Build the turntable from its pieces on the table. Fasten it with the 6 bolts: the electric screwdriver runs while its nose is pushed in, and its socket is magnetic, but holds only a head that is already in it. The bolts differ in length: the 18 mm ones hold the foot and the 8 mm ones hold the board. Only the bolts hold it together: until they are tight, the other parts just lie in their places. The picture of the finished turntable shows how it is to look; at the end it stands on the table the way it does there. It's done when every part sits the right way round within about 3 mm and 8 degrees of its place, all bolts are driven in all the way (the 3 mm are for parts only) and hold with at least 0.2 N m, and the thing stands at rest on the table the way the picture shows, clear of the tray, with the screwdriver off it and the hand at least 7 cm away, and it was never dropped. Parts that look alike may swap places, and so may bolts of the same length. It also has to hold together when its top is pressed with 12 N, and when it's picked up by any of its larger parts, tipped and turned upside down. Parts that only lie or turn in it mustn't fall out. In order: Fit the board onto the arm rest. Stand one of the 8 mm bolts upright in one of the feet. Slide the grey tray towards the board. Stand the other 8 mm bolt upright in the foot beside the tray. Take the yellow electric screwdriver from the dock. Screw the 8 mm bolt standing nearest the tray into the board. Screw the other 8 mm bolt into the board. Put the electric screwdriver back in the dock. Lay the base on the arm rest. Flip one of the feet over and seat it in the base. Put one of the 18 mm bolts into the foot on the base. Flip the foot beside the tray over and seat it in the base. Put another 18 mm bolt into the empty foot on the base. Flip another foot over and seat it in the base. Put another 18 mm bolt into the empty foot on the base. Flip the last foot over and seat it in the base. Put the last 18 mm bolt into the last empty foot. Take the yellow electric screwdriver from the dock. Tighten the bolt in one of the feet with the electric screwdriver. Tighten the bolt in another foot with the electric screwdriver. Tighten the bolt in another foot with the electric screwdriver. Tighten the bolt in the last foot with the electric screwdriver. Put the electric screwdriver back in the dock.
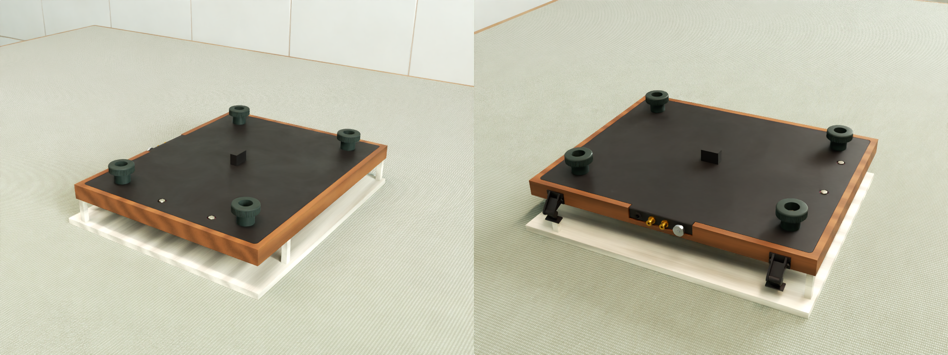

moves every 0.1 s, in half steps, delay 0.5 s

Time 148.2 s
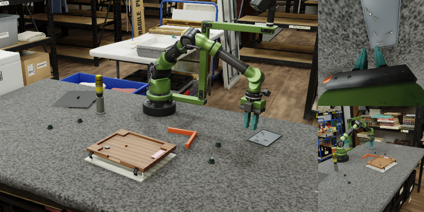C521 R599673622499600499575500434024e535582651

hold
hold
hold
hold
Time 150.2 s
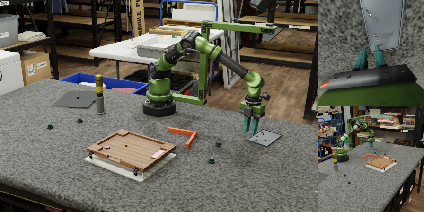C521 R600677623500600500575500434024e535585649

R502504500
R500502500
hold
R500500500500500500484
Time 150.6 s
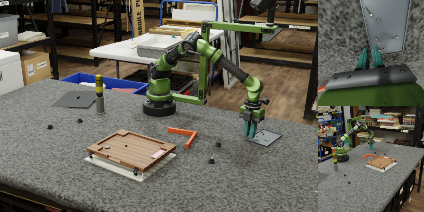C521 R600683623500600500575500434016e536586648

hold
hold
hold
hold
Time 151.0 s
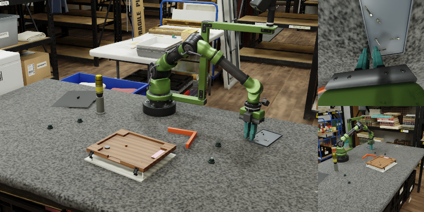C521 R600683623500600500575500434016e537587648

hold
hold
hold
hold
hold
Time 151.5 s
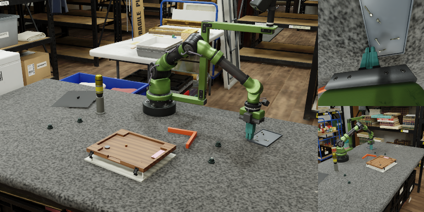C521 R600683623500600500575500434003e537587648

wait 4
R498500496500498500500
R493500491500494500500
R487500483498488500500
R480500474498484500500
R475500466500482502500
R471500460500480502500
R467500455498478500500
R465500453498478500500
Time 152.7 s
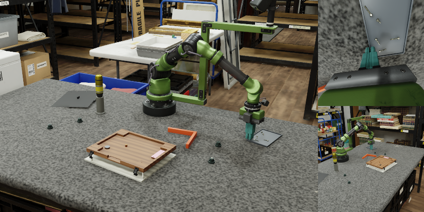C521 R599683622501600500578499437003e536587648

R467500453500478502500
R467500453498476502500
R466500451498476500500
R465500453498476502500
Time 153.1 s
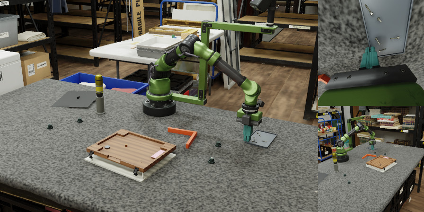C521 R595683617500600500586500449002e534588646

R467500453498474502500
R469500454498472502500
R473502456498474500500
R473502458498476502500
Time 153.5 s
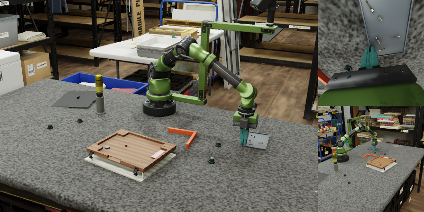C521 R589683608501600500595499468002e529589642

R473500460498478502500
R475500464498480502500
R476500468498484502500e485510489
R482500475498488502500
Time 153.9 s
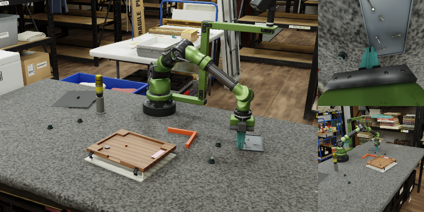C521 R584683600501600501599499487003e526592639

R486500479498492502500
R487500483498494502500
R489500485498496502500
hold
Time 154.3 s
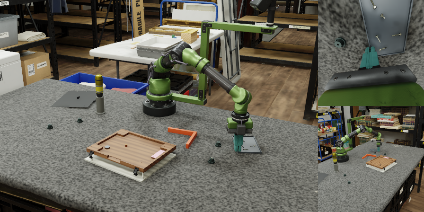C521 R581683594501600500600499502003e524594637

R495500492498498502514
R494500494498498502513
hold
hold
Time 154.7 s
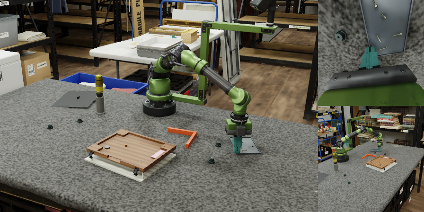C521 R580683592500600500600500506003e523595636

hold
hold
hold
hold
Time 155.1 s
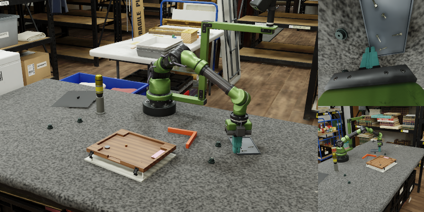C521 R579684592500600500600500507012e523595636

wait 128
R500496500
R502482500500504500500
R502468504504510498500
R501466510508520499500
R501472512512530499500
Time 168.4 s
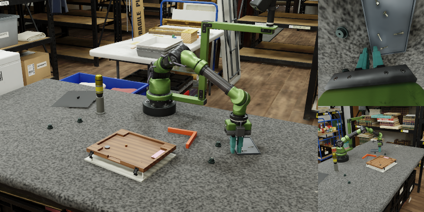C521 R579683591500600500600501507016e523595636

R503480514514534499500
R503486514516534499500
R503490514514534497500
R503490514514534497500
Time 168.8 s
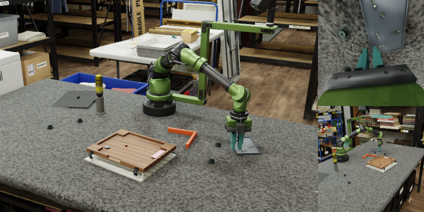C521 R579679592500600501600500502016e523594637

R503490514514534495500
R505490514515534493500
R503490514513534493500
R503490514513536493500e472494496
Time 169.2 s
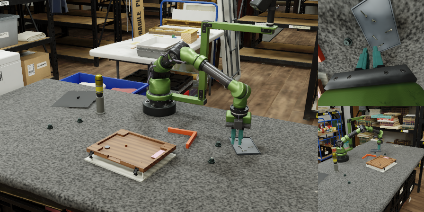C521 R580675595504599513597500474016e522593638

R503492514513534493500
R501492514513534491500
R501490514511534489500
R501490512509534489500
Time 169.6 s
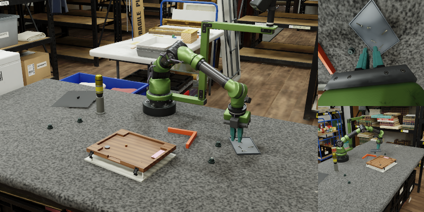C521 R580672598512597521587499450016e519592637

R503494512509534489500
R503494512509536489500
R501494512509534489500
R501494512507534486510
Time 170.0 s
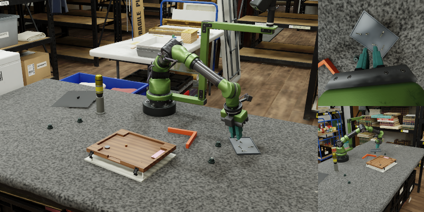C521 R581671602525594524571499429016e513590637

R501494512507534486500
R501494514507534486500
R499494512505534486500
R497496512503536486500
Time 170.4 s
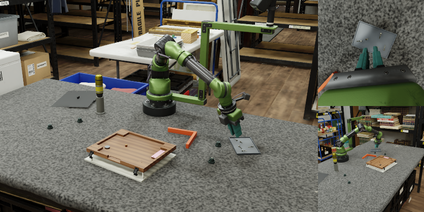C521 R581669604539590522550499414016e506586639

R499498514503534486500
R499498514501534486500
R499496512501534484500
R499496512499534484500
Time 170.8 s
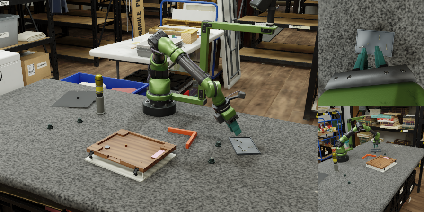C521 R581668607552584514526499404026e499581642

R501498512499534486500
R501498512499534486500
R499500512497534486500
R497500512495534486500
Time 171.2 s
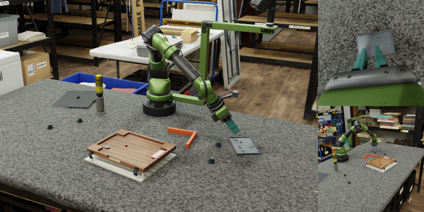C521 R581667610563577500500499400026e493577646

R499500514495534486500
R499500514495536486500e490508495
R499498514493536487500
R499498514491534487500
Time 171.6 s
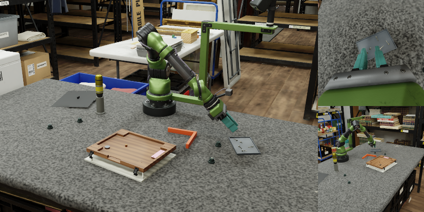C521 R581667612569571484478499402026e489576648

R499502512491534487500
R501506510491532489500
R502516506493528491500
R502522502492522493500
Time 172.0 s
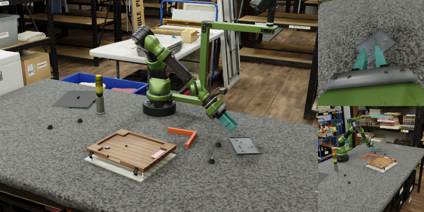C521 R581667615569563463453500412026e484578647

R504524498496512498500
R506522496498504500500
R504514496
R500510498
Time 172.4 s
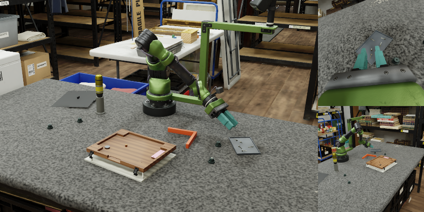C521 R581669618562553442432500427026e489584641

R500506498
hold
hold
hold
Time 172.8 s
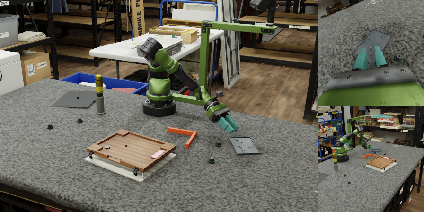C521 R582673618559551438428499431026e493589637

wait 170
R506504494500500498487
R517510487498498498500
R525516482496494496500
R530520478494492496500
R523520482496494496500
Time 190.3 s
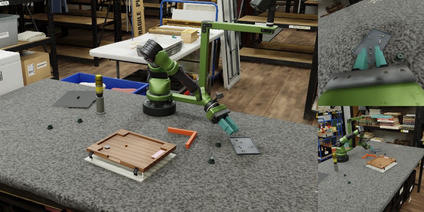C521 R582674617559551438428499431026e493591636

R515518487
R509514493
R504510496
R502506496
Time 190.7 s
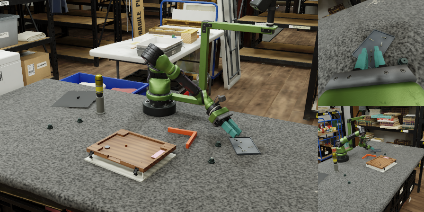C521 R587677614563548439430499428013e495597633

hold
R500502498
R500502500500500500487
hold
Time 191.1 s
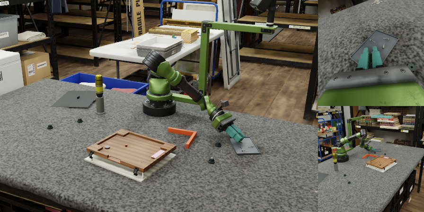C521 R589680612564547439431500427013e496601631

hold
hold
hold
hold
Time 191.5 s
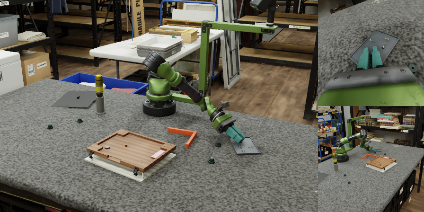C521 R589681611564547439431499427013e496602631

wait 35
R500496500
R498484500500498500500
R496472498504494504500
R492466497509486511500
R488468497513480517500
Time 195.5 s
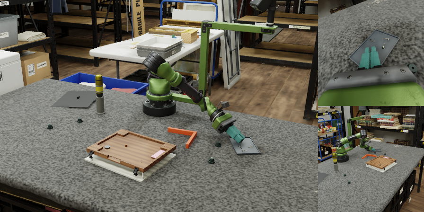C521 R589681611564547439431499427006e496602631

R484476495514476521500
R484484495516474523500
R484488495516474523500
R484490495514474523500
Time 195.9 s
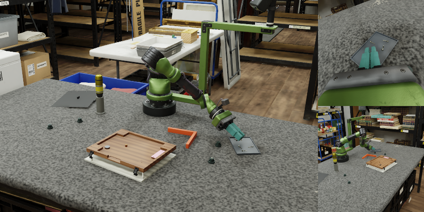C521 R588676611565551444435499424006e494593635

R484490495512474523500
R486490497512474525500
R486490497510474525500
R484488497508474527500
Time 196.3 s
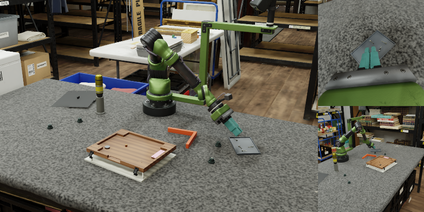C521 R585672610564565460448499415006e493581643

R484492499508474527500
R484494499506474527500
R484494499506474527500
R484494499504476528500
